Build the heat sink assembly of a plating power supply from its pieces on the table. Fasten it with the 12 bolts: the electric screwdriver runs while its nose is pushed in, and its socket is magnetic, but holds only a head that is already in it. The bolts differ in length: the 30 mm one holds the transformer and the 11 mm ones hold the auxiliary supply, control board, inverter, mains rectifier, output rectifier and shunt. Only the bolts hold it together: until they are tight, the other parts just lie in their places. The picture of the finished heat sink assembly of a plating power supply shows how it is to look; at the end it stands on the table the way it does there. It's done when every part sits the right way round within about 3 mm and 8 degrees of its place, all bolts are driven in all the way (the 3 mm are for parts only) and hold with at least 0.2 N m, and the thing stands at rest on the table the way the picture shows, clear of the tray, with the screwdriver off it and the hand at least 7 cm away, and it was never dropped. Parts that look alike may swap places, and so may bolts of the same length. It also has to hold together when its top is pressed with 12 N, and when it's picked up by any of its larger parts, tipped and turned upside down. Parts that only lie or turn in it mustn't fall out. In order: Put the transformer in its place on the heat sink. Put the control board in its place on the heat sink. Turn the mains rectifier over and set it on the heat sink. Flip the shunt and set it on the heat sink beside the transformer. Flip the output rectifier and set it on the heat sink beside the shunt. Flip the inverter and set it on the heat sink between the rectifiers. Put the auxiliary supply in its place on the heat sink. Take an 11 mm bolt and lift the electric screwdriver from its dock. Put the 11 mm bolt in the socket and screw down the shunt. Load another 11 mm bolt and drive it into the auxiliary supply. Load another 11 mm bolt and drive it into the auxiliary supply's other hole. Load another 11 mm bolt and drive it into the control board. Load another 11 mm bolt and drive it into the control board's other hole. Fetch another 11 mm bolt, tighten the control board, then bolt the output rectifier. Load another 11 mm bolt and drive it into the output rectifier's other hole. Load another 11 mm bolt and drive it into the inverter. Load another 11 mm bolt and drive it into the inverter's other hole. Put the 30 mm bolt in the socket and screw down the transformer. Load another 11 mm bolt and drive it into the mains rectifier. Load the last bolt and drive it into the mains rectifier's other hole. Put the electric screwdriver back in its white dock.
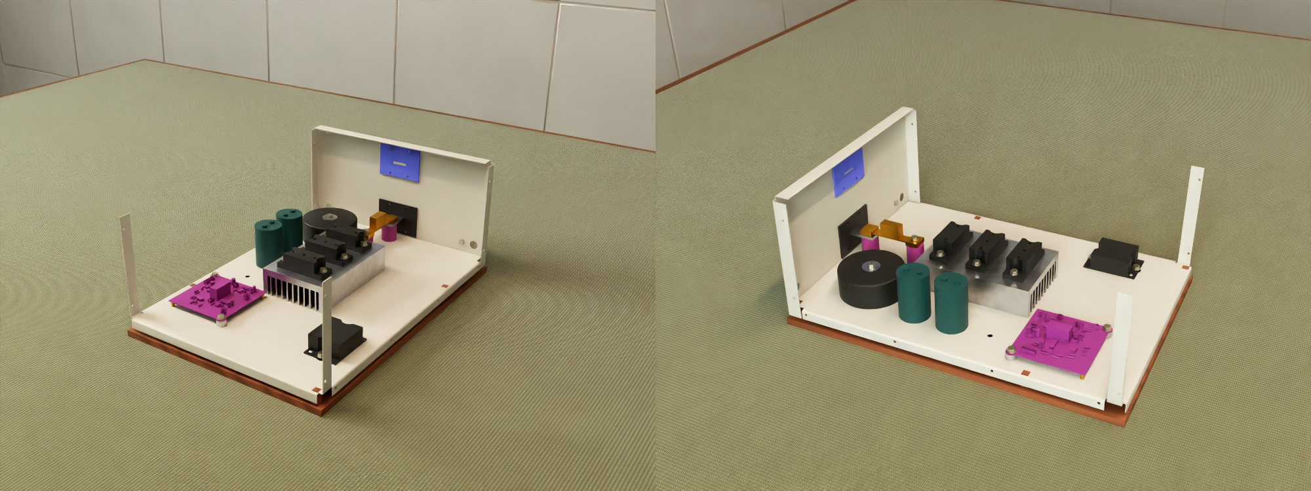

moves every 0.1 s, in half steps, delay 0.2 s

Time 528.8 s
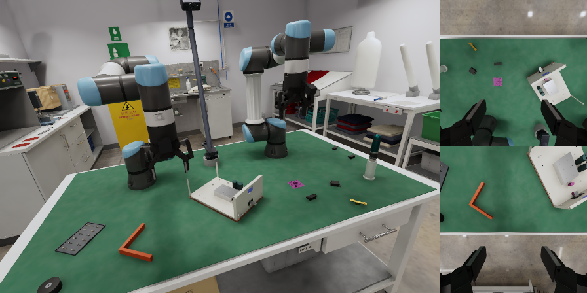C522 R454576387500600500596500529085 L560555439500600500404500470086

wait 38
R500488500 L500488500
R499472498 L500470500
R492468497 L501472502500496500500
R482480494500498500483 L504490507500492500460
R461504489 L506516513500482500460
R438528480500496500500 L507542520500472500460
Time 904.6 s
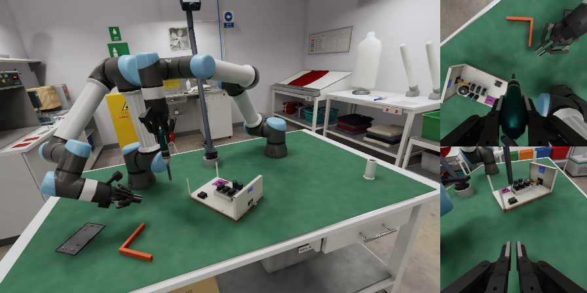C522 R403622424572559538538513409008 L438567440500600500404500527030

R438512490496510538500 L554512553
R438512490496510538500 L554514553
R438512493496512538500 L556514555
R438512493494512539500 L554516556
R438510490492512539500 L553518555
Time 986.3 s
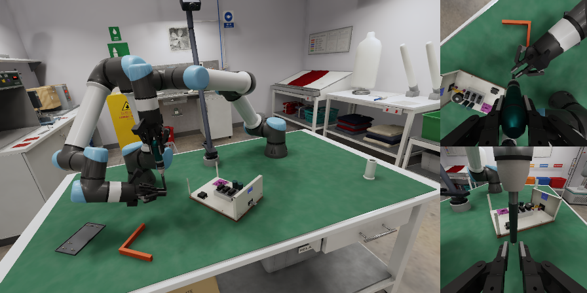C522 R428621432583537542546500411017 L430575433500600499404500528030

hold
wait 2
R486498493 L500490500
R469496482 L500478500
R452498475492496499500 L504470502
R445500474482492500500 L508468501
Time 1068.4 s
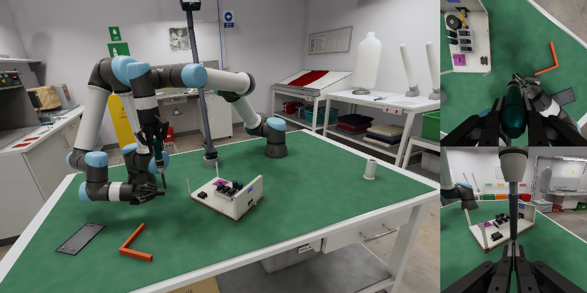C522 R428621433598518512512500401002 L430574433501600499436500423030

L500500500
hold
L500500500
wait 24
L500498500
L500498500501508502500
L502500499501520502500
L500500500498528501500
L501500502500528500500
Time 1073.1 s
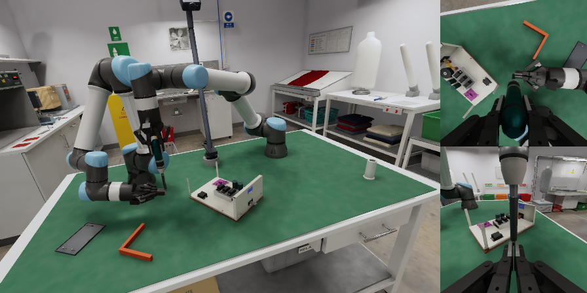C522 R428621433598518512512500401002 L430575433500600499401500487030

L500498500500528500500
L500498500500528500500
L501498502500528500500
L500498500500528500500
L498498501500528500500
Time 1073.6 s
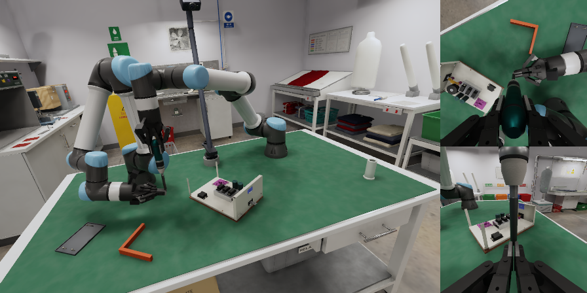C522 R428621433598518512512500401002 L430574433500600499401500514030

L499498498500528500500
L500496500500526500500
L500498500500520500500
hold
L500498500500496500500
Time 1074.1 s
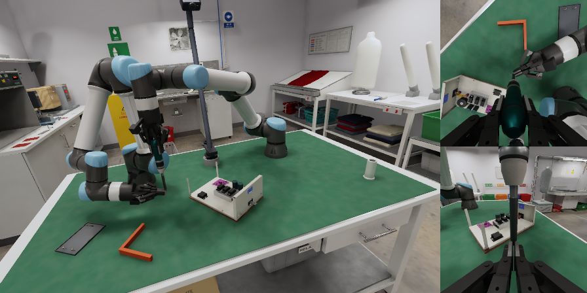C522 R428621433598518512512500401002 L430574433500600499408500539030

L500498500500488500500
L500498500500484500500
L500500500500484500500
L500500500500484500500
L500500500500484500500
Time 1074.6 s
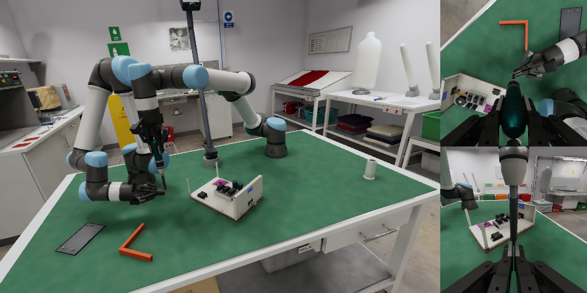C522 R428621433598518512512500401002 L430574433500600499405500532030

L500498500500492500500
L500498500500504500500
hold
L500500500501504502500
hold
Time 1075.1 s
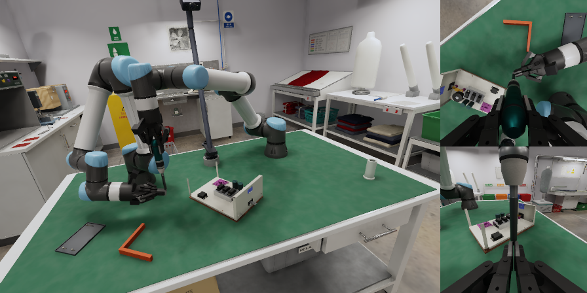C522 R428621433598518512513500401002 L430575433500600499404501526030

hold
L498498501500500500500
hold
hold
hold
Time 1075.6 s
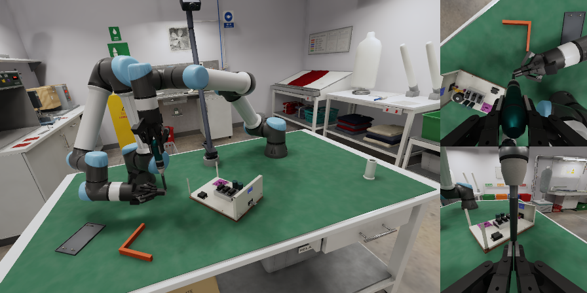C522 R428621433598518512513500401002 L430575433500600499404501527030

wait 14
L500500500501500502500
hold
hold
hold
hold
hold
hold
hold
hold
hold
hold
hold
hold
hold
R500500500500500500511
hold
hold
hold
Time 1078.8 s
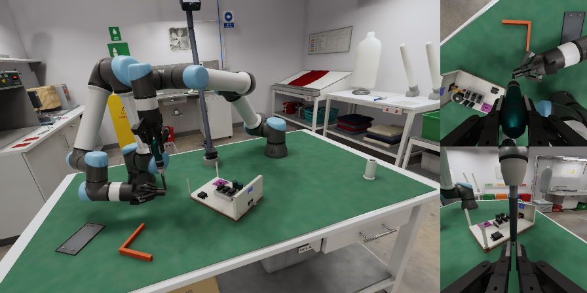C522 R428622433598518512513500401019 L430575433500600500404500527030

hold
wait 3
R497500500 L500496500
R479498497 L500484500
R461496494498500501500 L501474502
R448498492490498504500 L506468500
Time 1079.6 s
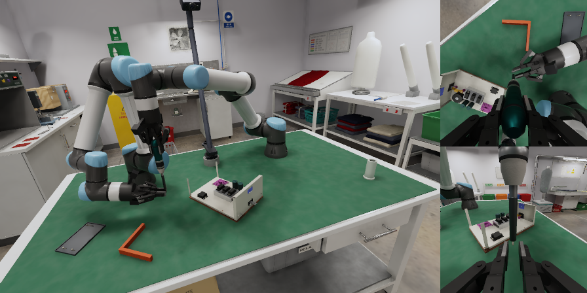C522 R427621433598518512513500401017 L430574433500600500404500527030

R445500492480494507500 L513470502
R449502494472492511500 L525476507
R455502494468490512495 L537482513
R459504493465488512500 L556490515
R464506495466488513500 L567498516
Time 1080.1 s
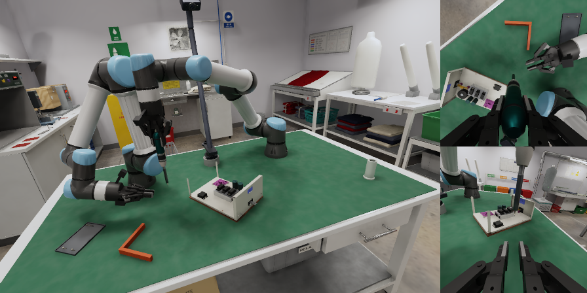C522 R413621431596526512517485403016 L434567435500600500404500527030

R466504495468488512500 L570506519
R466504495468486512500 L569508522
R469506495468484512500 L571510521
R469506495469484513500 L571512521
R469506495469484513500 L571514521
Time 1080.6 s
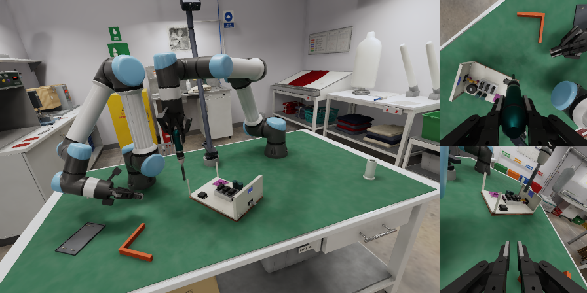C522 R403623430591540513531458414012 L452569440499600500404499527030

R469504495469482513500 L572512522
R470506497471480512500 L572514519
R472506495471480512500 L570514519
R472506495471480512500 L570518519
R471504494472480514500 L568520520
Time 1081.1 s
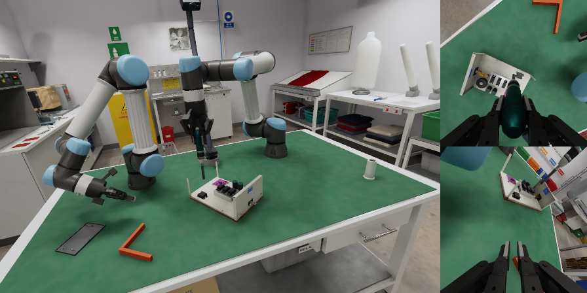C522 R395624429583554514549441436012 L472573445499600500404499527030

R470506497472478514500 L558526518
R472504495474478512500 L547528515
R472506495474478512500 L529532509
R472506495474476512500 L515534502
R472506498476474513500 L504532502
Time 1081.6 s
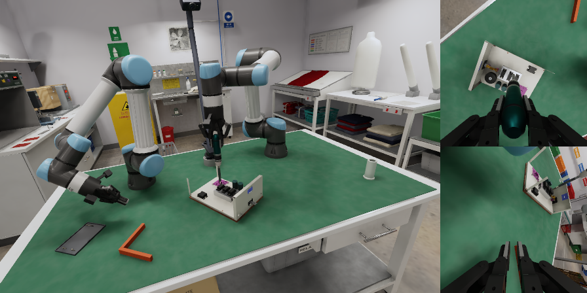C522 R387626427574566513566434465012 L488580449499600500404499527030

R470504497476474513500 L501526502
R472504495478474514500 L500520500
R472506495479474513500 L500516500
R472506495479472513500 L500512500
R470506497479472513500 L500508500
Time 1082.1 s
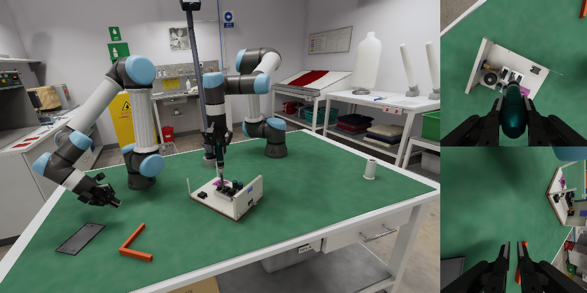C522 R379627426562577513578438498012 L489588450500600500404500527030

R469504495479472513500
R470504497482470513500
R472504495482470513500
R472506495484470512500
R469506495485470513500
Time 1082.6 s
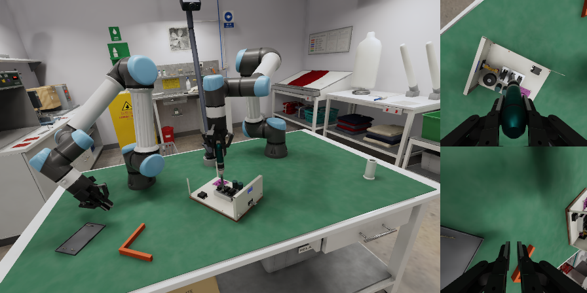C522 R371629425549586513581449531012 L489590450500600500404500527030

R471506494485468513500
R472504495485468513500
R470506497488468513500
R470506497488468513500
R472508495489466512500
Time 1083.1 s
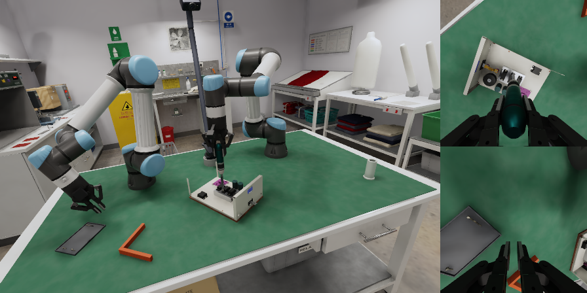C522 R362630424535593513572465560012 L489590450500600500404500527030

R472506495491466514500
R470508497491468514500
R470510497492468512500
R470510497493466514500
R469512495493466514500
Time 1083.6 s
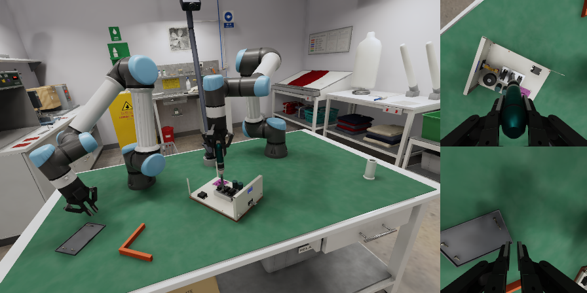C522 R354632423520597512552479583012 L489590450500600500404500527030

R472516495495466512500
R475520495496468511500
R479522497498474510500
R487528498498486507500
R494530500498494504500
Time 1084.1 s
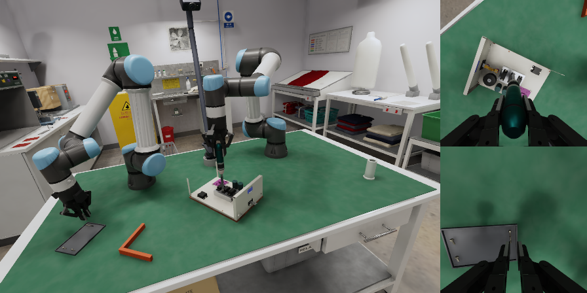C522 R347637421506599512526487596012 L489590450500600500404500527030

R498524501500498503500
R500518500
hold
hold
hold
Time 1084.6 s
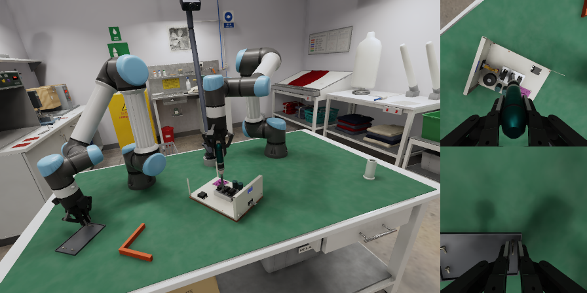C522 R345643421503599512521488597012 L489590450500600500404500527030

R500500500
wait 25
R500504500 L500500500
R500512500 L500502500
R500514500 L500502497
R500508500 L500502497
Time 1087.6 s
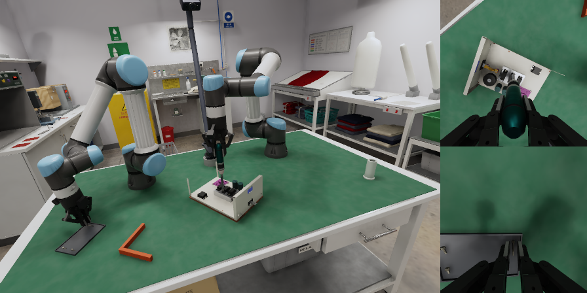C522 R345643421502599512521488597012 L489590450500600500404500527030

R500506500 L502502499
R500504500 L500504500
L500504500
R500504500500500500495 L500504500
L500502500
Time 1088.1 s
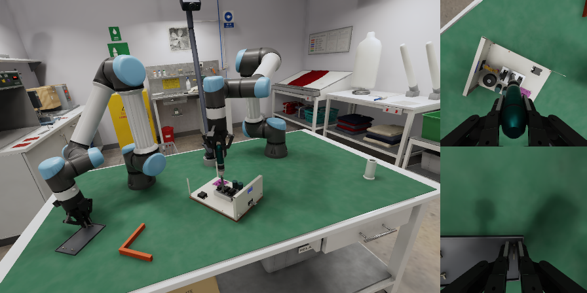C522 R345645421503599512521488597012 L489591449500600500404500527030

L500502500
L500504500
R501502502 L501504502
L500502500
L502502499
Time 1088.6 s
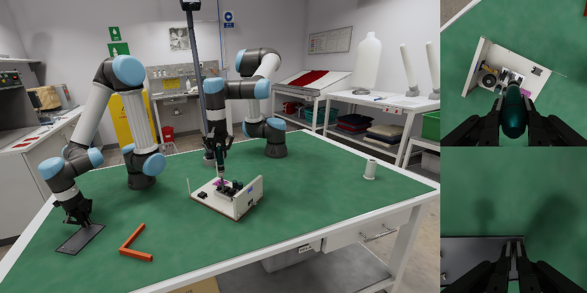C522 R345646421503599512521488597007 L489593449500600500404500527030

R500500500 L502500499
R499498496 L503500500
R498498491 L501500504
R498498491 L498500504
R499500493 L496500501499500498500
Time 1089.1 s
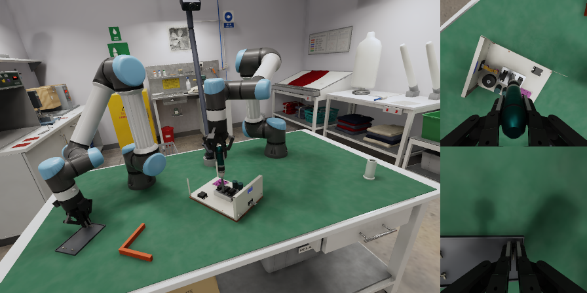C522 R345645421503599512521488597006 L489593449499600500404499527030

R499502496 L496500498
L499500496
R500502500500500500505 L502500496
L503500497
L501500502
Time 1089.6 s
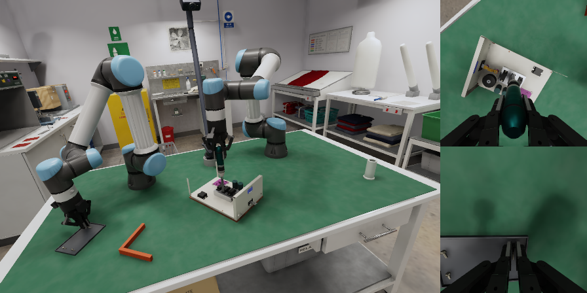C522 R345646419503599512521488597006 L489593449500600500404500527030

hold
R500500500
R500496500
R500488500500500500503
R503488500496500501503
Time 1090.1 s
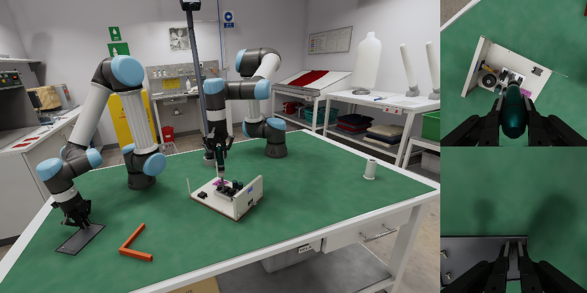C522 R345645419503599512521488597011 L489593449500600499404500527030

R507494499489500502496
R511500498486500502500
R514502498484500503500
R510500499487500503500
hold
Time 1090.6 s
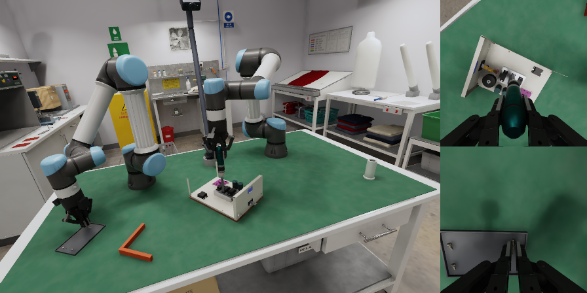C522 R346644419502600505521494598008 L489593449500600499404500527030

hold
hold
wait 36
R500502500 L500502500
R500506500500504500500 L500504500
R499508498500508500500 L500508500
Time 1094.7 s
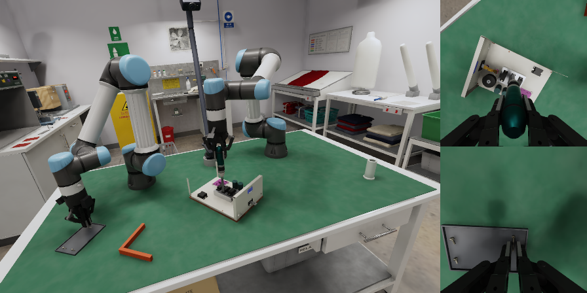C522 R348644419500600500521500598008 L489593449500600499404500527030

R499508498 L500510500
R500508500
R500506500 L500508500
R500504500
hold
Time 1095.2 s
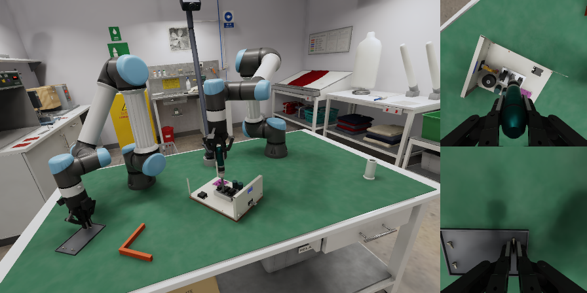C522 R348646419500600500525500597008 L489594449500600499404500527030

R500502500500500500495
hold
R500502500500500500494 L500508500
hold
hold
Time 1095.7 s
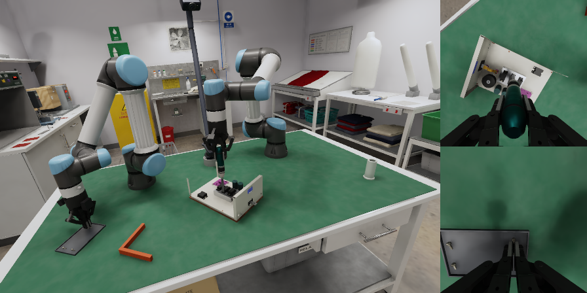C522 R348646419500600500525500597002 L489594449500600499404500527030

hold
hold
hold
hold
R500494500 L500508500
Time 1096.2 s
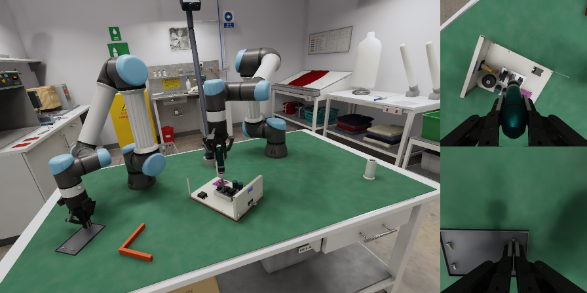C522 R348646419500600500525500597002 L489594450500600499404500527030

R500486500
R500480500
R500482500
R500488500
hold
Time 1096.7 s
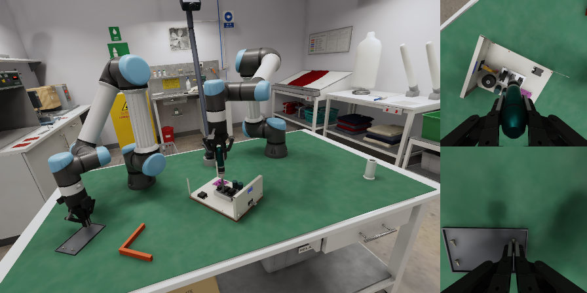C522 R348643419500600500525500597002 L489594449500600499404500527030

L500508500
hold
hold
hold
hold
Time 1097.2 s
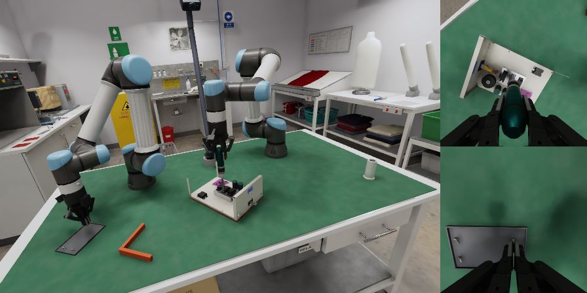C522 R348642419500600500525500597002 L489594450500600499404500527030

hold
L500508500
hold
hold
hold
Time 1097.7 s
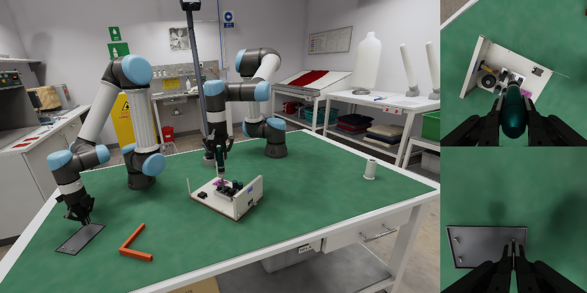C522 R348642419500600500525500597002 L489595449500600499404500527030

hold
hold
L500508500
hold
hold
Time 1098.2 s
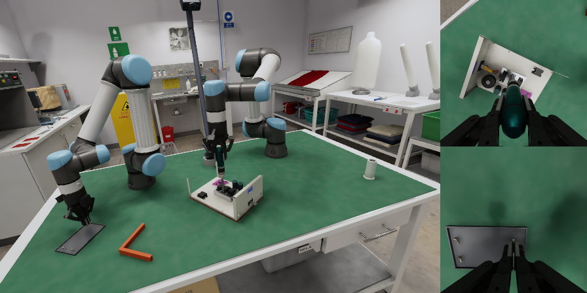C522 R348642419500600500525500597002 L489595449499600499404500527030

hold
hold
hold
hold
hold
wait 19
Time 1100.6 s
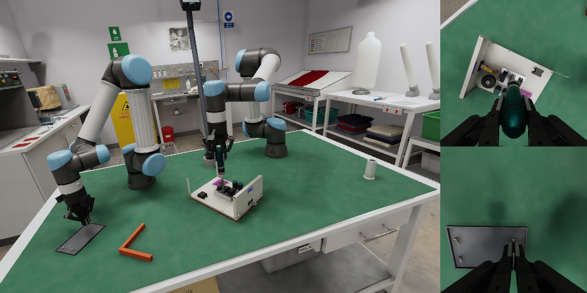C522 R348642419500600500525500597002 L489595449500600499404500527030

hold
hold
hold
hold
hold
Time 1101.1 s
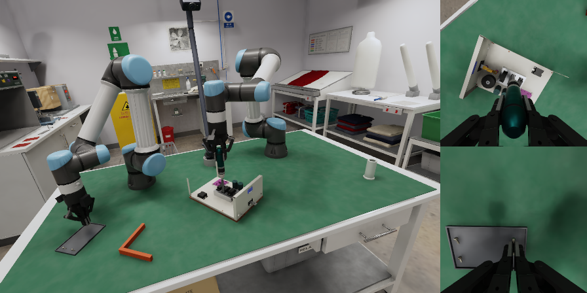C522 R348642419500600500525500597002 L489595449500600499404500527030

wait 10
R502498499 L500506500
R504484499502502499500 L500496500
R510468499505508496500 L500484500
R523460499506516492500 L500470500500498500500
R535464501511524488500 L496452495500496500500
R543470500514528485500 L488448492500490500500
R544478499517530483500 L480456489500484500500
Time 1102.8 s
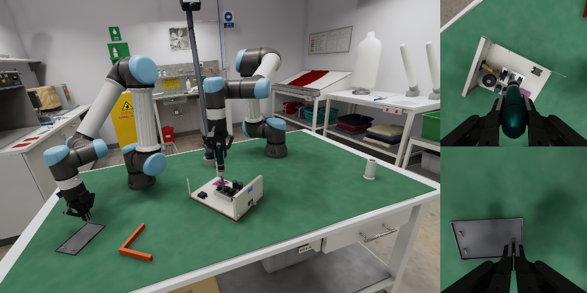C522 R351635419504600503533496594002 L489590449500600499403500526030

R544482499518532484500 L474460483500480500500
R544482499518532484500 L472460480500476500500
R544484499519530486500 L472464480500474500500
R547486499519530486500 L469468479500474500500
R544490499521528487500 L470472481500476500500
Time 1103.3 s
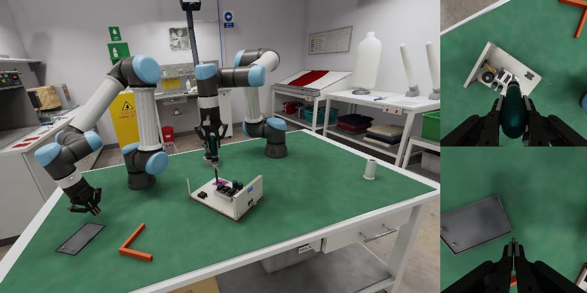C522 R363629419519597515557477579002 L483579445500600499400500508030

R544490499522528489500 L470474481500476500500
R544488499522530489500 L469474479500476503500
R547488499525530489500 L469474479500476503500
R546490497525528489500 L470474481500474500500
R544490499526528490500 L470474481500474500500
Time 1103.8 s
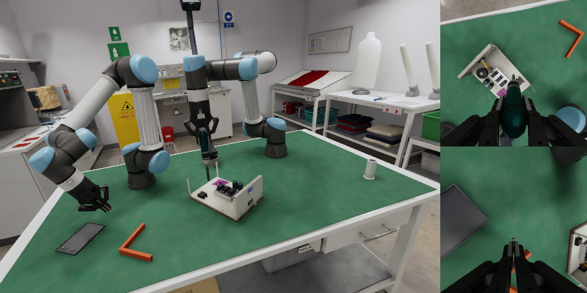C522 R376626418534590526572457554002 L474571440500600499401500485030

R544488499526528490500 L469476479500476500500
R544488499526526493500 L470476478500476500500
R546488497527524492500 L470476481500474500500
R547488499529524493500 L470474481498474501500
R544490499529524493500 L470476481498476501500
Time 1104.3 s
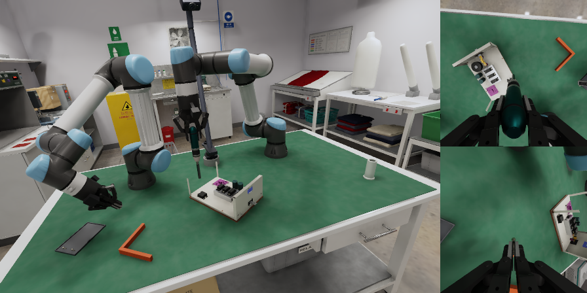C522 R388623418547580536579443523002 L466565434501600499408500461030

R544490499530524495500 L470476481500476500500
R544488499532524494500 L469476479500474500500
R544488499530522495500 L470476478500476500500
R543488497531520497500 L469478479500476500500
R544488499533518498500 L470482481500476500500
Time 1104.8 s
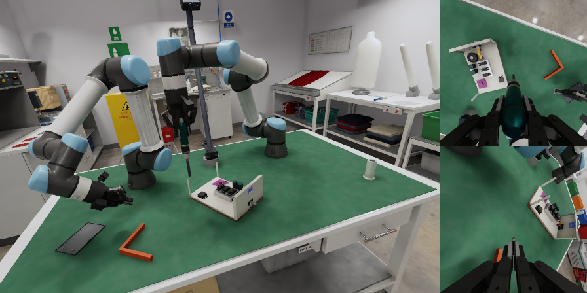C522 R400619418559566545578438489002 L458558429501600498420500440030

R544488499534518497500 L474484483500478500500
R543488497534518497500 L480490486500482500500
R543488497534518497500 L484494490500486500500
R544488499533516498500 L488500492501490502500
R544488499534514500500 L493506495
